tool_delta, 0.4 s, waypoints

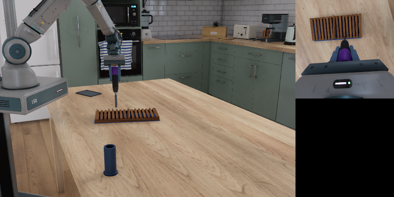R -171 335 1607, 5 92 -39, -99 0 -13, 31. Base. Camera 513, 0 27 96, 100 0 0

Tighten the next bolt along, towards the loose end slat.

R499550501522494505490
